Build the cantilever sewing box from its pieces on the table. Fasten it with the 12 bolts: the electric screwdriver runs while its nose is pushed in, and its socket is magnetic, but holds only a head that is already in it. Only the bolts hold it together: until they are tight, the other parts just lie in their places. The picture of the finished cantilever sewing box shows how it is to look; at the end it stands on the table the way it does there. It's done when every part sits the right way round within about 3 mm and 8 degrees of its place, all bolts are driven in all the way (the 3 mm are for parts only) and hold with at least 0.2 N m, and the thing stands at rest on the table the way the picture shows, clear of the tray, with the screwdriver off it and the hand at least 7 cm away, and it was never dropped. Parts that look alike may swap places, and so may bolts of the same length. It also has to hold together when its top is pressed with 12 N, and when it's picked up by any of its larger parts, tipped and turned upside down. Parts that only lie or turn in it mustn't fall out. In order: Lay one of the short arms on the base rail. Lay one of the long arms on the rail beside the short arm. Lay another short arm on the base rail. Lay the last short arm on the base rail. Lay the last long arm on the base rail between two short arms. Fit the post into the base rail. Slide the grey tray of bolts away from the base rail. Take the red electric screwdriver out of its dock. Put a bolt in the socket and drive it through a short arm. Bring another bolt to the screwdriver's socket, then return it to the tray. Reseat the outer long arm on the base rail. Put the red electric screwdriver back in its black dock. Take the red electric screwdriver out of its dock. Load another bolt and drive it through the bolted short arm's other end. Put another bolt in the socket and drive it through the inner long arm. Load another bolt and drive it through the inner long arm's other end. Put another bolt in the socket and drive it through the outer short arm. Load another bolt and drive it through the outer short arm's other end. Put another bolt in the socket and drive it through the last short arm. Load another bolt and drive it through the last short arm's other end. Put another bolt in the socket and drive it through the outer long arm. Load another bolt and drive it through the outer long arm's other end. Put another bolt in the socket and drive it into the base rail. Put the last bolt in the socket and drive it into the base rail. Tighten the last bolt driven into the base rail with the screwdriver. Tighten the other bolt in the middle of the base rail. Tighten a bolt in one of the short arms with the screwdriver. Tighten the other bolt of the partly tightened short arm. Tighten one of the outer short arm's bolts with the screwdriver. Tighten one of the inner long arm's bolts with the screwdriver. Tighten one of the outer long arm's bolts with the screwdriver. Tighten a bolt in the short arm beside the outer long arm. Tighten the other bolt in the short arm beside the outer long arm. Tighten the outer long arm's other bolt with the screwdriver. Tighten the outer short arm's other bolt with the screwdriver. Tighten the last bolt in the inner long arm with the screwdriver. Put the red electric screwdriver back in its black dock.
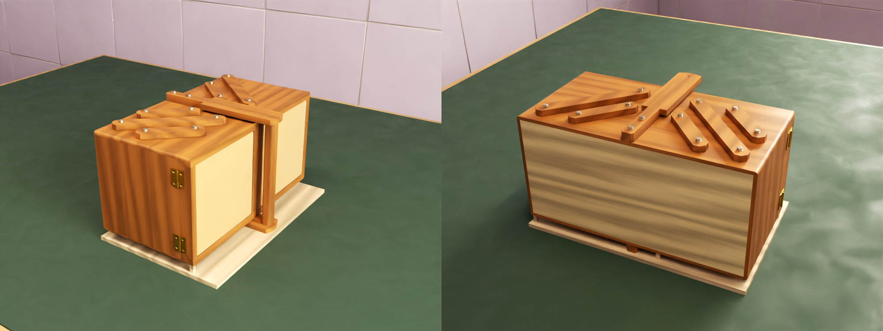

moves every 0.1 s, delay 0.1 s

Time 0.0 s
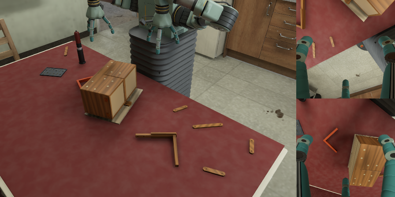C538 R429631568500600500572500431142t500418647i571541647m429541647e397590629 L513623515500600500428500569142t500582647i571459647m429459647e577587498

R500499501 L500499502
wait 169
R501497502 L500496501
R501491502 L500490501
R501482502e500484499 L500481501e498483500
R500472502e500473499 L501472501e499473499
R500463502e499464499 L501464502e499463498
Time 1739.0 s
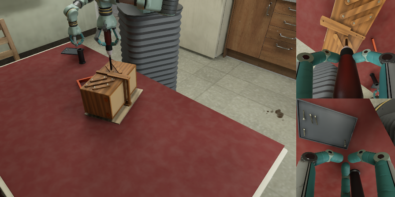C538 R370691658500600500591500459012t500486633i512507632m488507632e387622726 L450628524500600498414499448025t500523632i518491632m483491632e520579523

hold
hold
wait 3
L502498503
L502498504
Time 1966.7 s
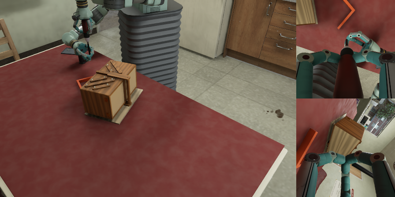C538 R408678587570520431514402486000t500491632i507503632m493504632e406647684 L409639587500600499401500484025t500523632i518491632m483492632e460578540

hold
hold
hold
hold
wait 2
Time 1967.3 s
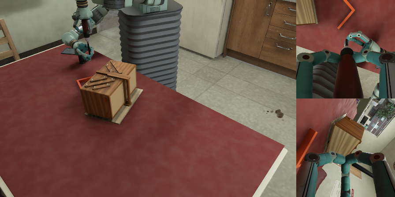C538 R408678587570520431514402486000t500491632i507503632m493504632e406647684 L409638587500600498401500484025t500523632i518491632m483492632e460578540

hold
Rt500502499
hold
hold
hold
hold
hold
hold
hold
hold
hold
hold
hold
hold
hold
Li480513483
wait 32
Lt500485491
hold
hold
hold
hold
hold
hold
hold
hold
hold
hold
hold
hold
hold
hold
Rt500501499i497499498m503499498
Rt500499500i500501500m499501500
Rt500497501i502502501m497502501
Ri503503501m496502501
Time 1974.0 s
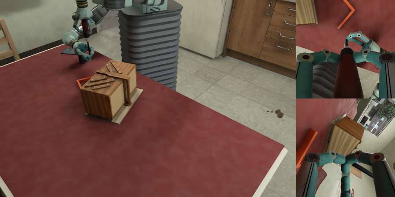C538 R408678587570520431514402486001t500491632i507503632m493504632e406647684 L409638587500600498401500484025t500523632i518491632m483492632e460578540

hold
Rt500498500i502502500m498501500
Rt500499500i501501500 L501496502
Ri501500500 L501493502
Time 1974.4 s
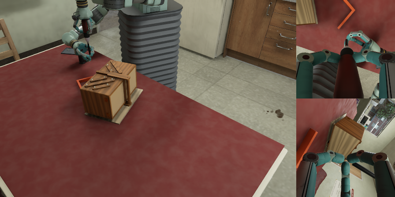C538 R408678587570520431514402486008t500488632i510506633m490506633e406647684 L409638587500600498401500484025t500523632i518491632m483491632e460578540

L501487502
L500481502
L500479501
L500480501
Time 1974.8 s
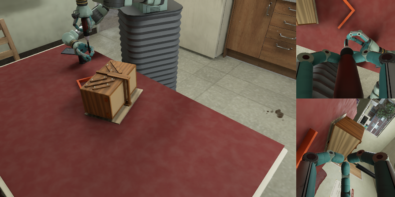C538 R408678587570520431514402486009t500488633i511506633m489506633e406647684 L409635587500600498401500484025t500522632i518491632m483491632e460576540

L501485501
hold
hold
hold
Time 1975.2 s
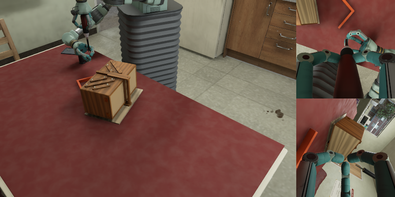C538 R408678587570520431514402486009t500488633i511506633m489506633e406647684 L409632587500600498401500484025t500522632i518491632m483491632e461573541

hold
hold
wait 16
R499498505500500501500 L502494500
R494498510500499502500 L505489496499499500500
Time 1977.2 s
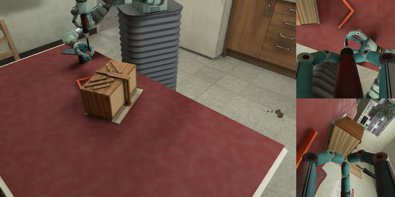C538 R408678587570520431514402486009t500488633i511506633m489506633e406647684 L409631587500600498401500484025t500523632i518491632m483491632e461573541

R488494517500497506500 L512483484499497501500
R484487525499495512500 L521481469498495501500
R482484531499492518500i499500500 L530480455497493501500t500485490
R482485534499490522500 L536481447497492501500
